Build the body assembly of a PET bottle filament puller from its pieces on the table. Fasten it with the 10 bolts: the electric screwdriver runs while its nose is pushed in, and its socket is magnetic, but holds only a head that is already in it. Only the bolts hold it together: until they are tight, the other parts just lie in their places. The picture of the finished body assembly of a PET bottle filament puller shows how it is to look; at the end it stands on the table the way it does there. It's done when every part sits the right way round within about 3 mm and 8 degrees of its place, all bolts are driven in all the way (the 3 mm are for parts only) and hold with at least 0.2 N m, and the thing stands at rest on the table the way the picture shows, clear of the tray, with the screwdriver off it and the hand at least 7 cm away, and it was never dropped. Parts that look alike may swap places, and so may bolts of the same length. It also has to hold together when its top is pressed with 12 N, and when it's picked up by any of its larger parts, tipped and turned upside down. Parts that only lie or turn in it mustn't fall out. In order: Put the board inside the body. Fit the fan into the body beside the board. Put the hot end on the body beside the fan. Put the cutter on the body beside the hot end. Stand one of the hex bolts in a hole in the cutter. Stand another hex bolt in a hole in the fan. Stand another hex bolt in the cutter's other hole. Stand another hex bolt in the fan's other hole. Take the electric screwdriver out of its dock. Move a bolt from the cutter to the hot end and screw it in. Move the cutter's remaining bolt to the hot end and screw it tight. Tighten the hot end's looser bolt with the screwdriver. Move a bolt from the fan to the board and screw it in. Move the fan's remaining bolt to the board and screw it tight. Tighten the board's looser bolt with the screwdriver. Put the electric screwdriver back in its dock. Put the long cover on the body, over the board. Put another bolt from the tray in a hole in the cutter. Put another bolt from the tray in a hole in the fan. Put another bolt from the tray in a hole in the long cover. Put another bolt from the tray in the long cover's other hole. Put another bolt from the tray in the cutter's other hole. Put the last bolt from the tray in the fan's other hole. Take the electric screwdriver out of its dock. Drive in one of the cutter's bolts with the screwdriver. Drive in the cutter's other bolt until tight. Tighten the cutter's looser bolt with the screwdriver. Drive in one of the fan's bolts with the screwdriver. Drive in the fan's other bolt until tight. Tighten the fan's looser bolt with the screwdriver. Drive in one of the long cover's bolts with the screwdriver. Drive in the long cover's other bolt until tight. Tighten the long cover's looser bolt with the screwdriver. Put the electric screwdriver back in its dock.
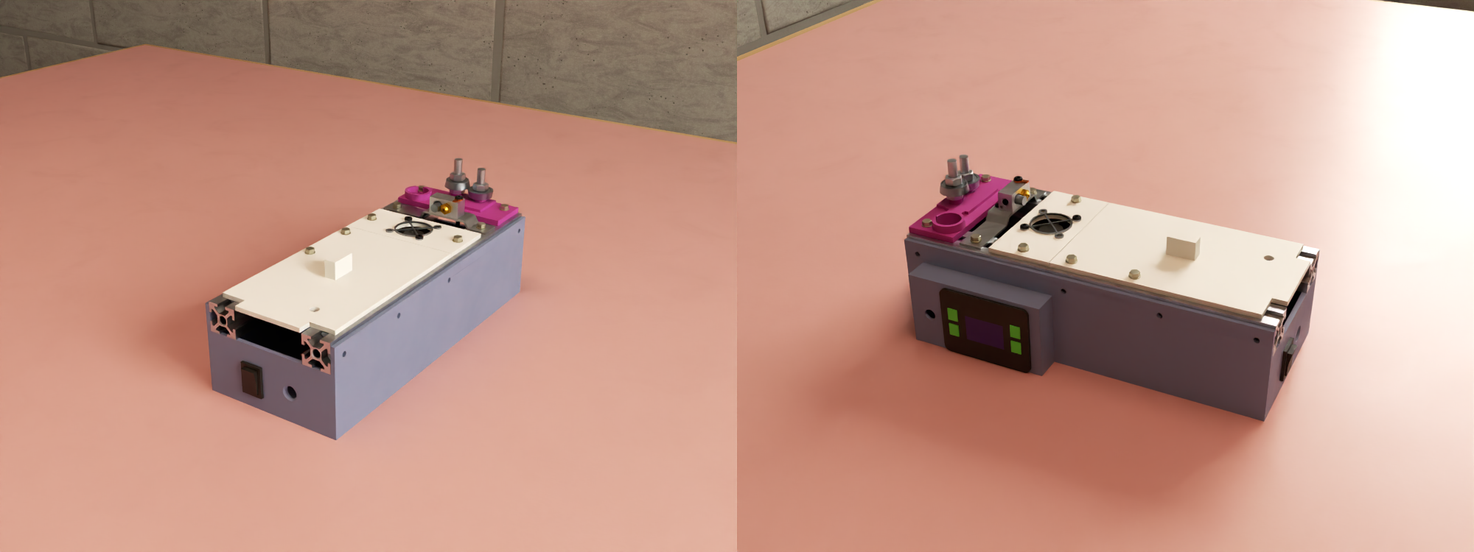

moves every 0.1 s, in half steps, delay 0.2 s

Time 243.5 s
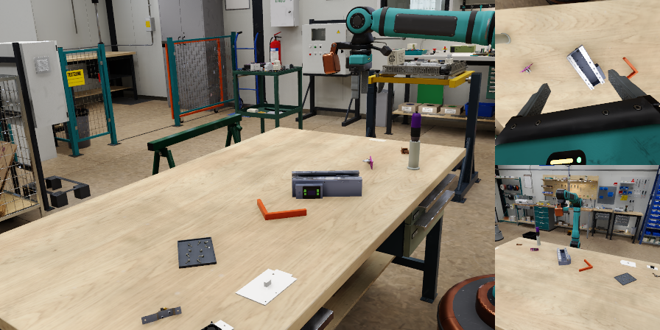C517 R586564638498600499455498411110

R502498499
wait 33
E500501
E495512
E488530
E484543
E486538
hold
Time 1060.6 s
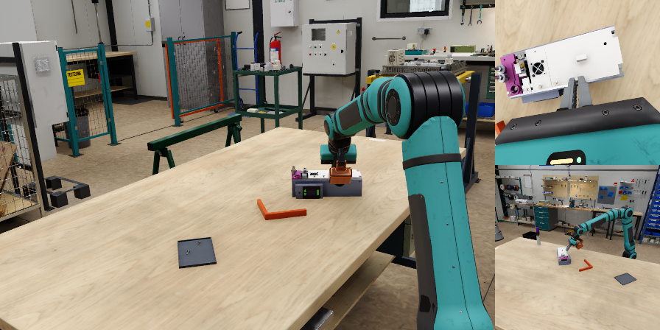C517 R566631631504587549600500492006

hold
hold
hold
hold
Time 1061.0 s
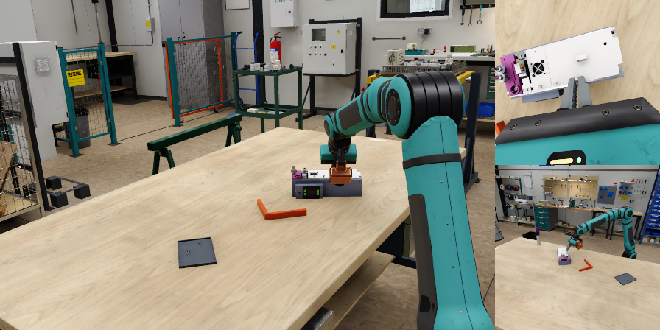C517 R566631631504587549600500492006

hold
hold
hold
hold
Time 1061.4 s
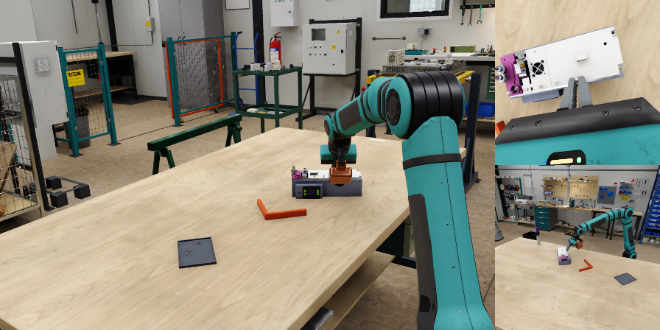C517 R566631631504587549600500492006

hold
hold
hold
hold
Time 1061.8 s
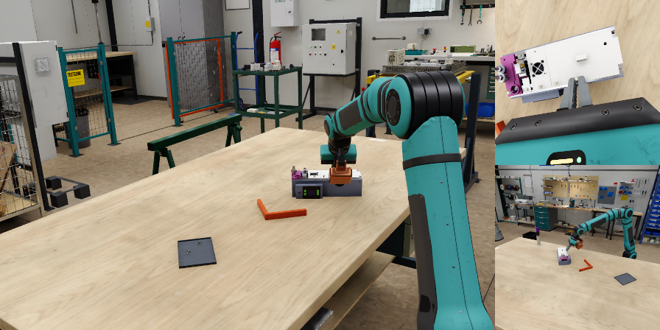C517 R566631631504587549600500492006

hold
hold
hold
hold
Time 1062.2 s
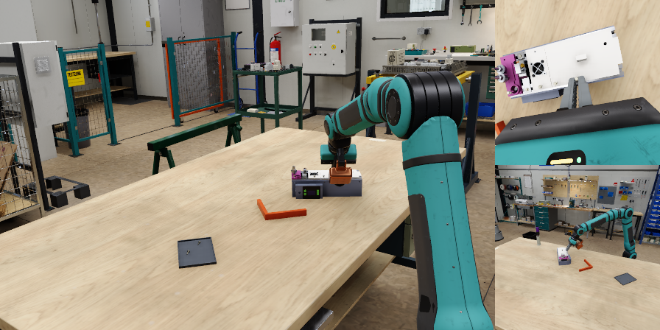C517 R566631631504587549600500492006

hold
hold
R500496498500500500514
R500496498500500500504
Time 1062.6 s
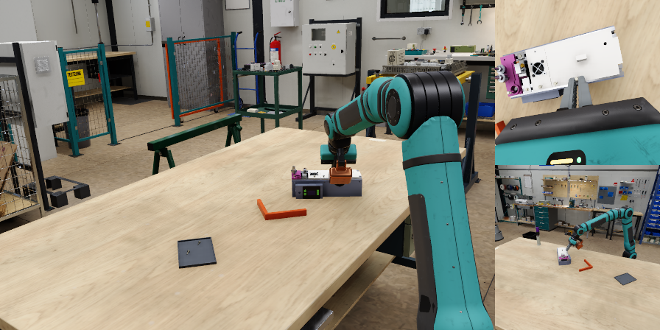C517 R566631631504587549600500492006

hold
hold
hold
hold
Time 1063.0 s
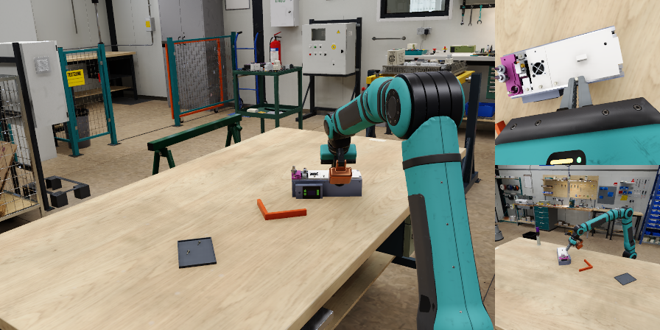C517 R566630631504587549600500492006

R502492498498500500500
R502480496496504502500
R501470494488510503500
R501468492478520506500
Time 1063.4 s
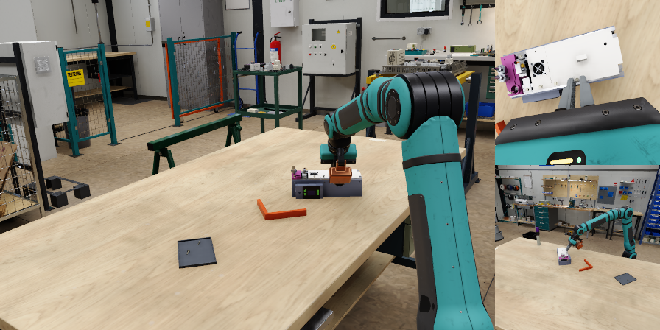C517 R566630631504588548600500492010

R501472490469528509500
R502478488461536513500
R502480487456540514500
R501480487456542513500
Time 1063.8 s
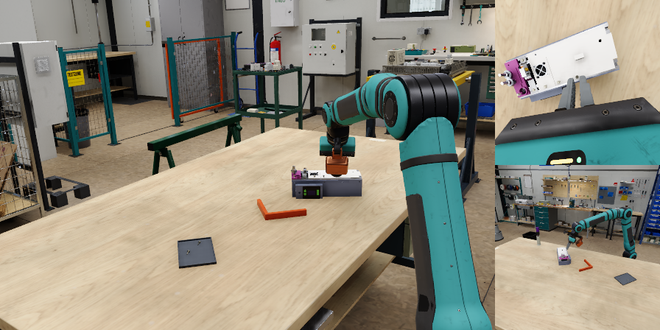C517 R566626630505593535598502480010

R498482488458538513500
R498484490467530510500
R499486492475520509500
R499492494487512504500
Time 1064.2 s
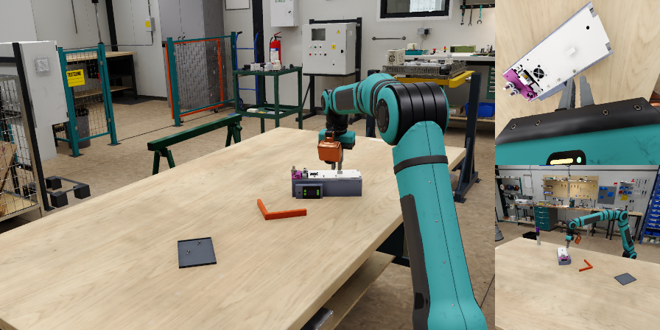C517 R566623628502600509590502457010

hold
hold
hold
hold
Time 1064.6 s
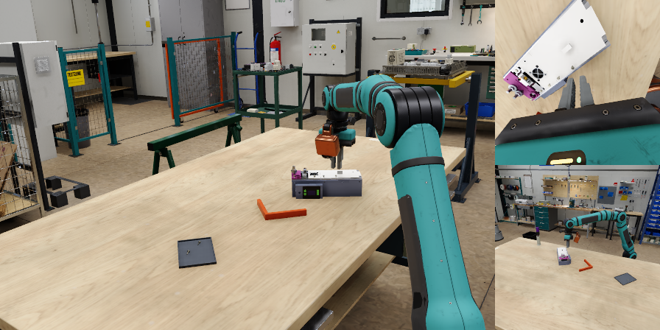C517 R566622627500600501587501451010

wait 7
B499497500
B498491500
B497483500
B496475500
B494468500
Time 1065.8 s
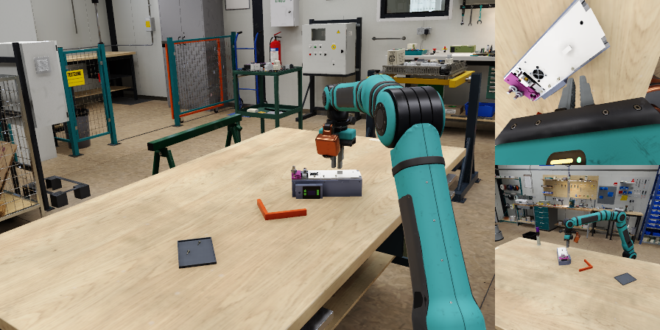C517 R567622628500600501587501451010

B493461501
B492454501
B491448501
B490443500
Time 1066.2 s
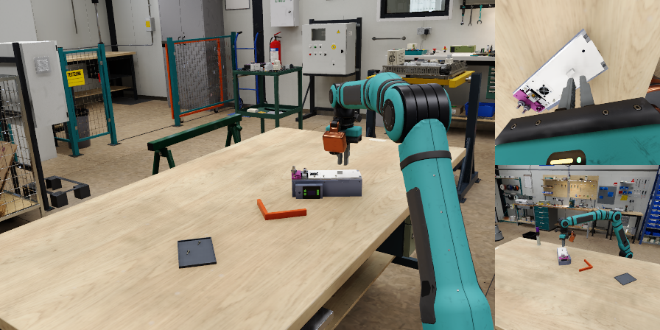C517 R574622638500600501587501451010

B489439500
B488435500
B487431501
B487428501
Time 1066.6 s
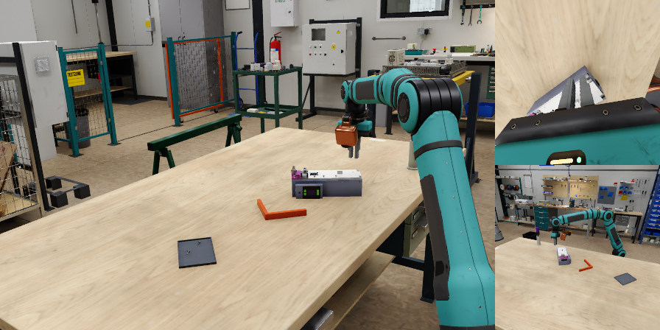C517 R588622657500600501587501451010

B487426501
B487426500
B487426500
B487426500
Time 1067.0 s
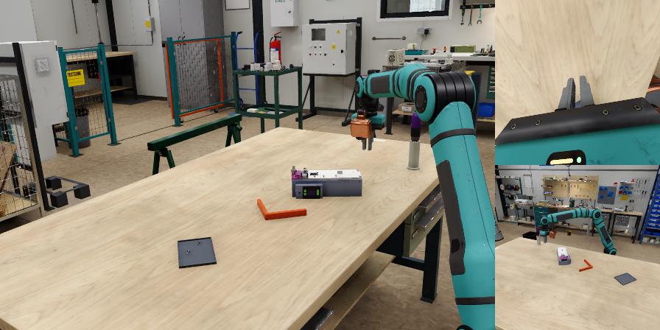C517 R605622681500600501587501451010

B487427501
B487429501
B488433501
B488437500
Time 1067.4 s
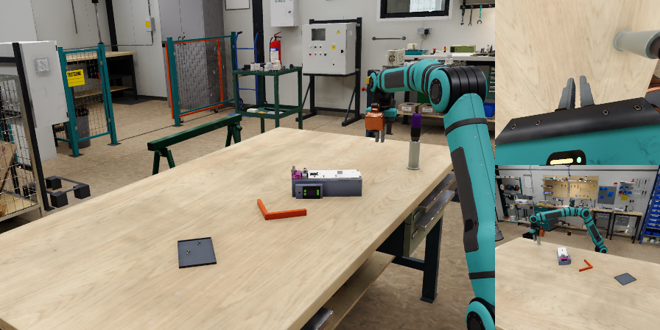C517 R624622706500600501587501451010

R501496497 B489441500
B490445500
B492451501
B493458501
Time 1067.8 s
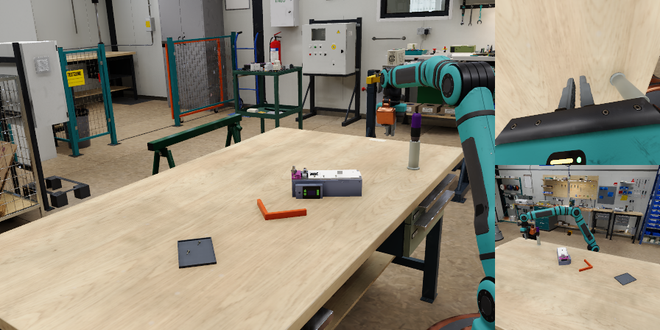C517 R640622728500600501588501452010

B493465500
B494471500
B496478500
B498486500
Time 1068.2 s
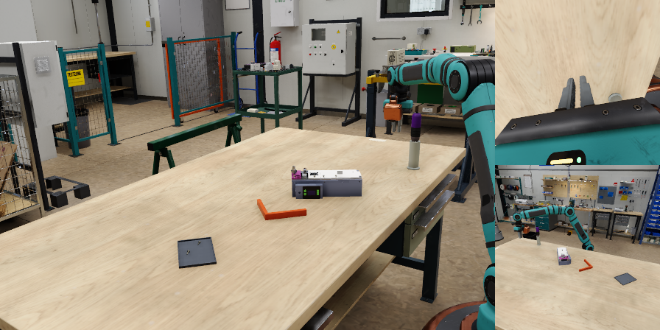C517 R650622743500600501588501452010

hold
hold
hold
hold
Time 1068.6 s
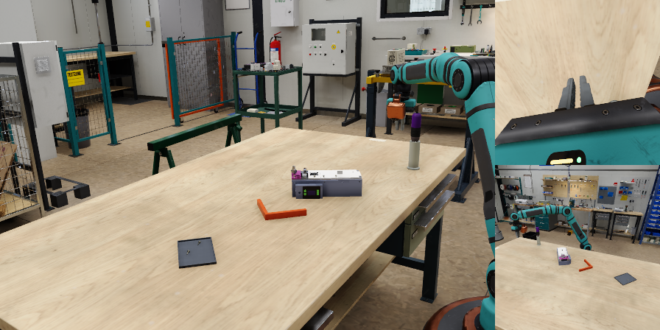C517 R654622748500600501588501452010

hold
hold
hold
hold
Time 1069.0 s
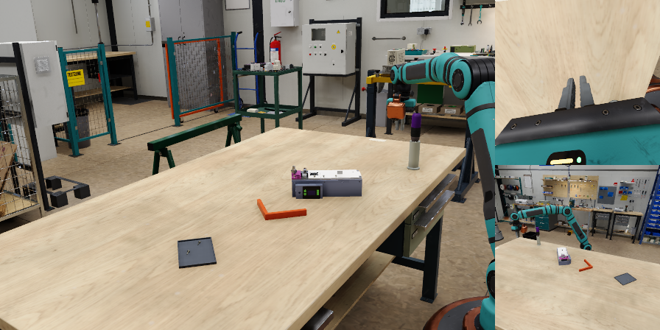C517 R654622748500600501588501452010

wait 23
R492496493
R471496484501500502500
R440498474499498503500
R406500467498498505500
R382504465496496509500
R372502465497496511500
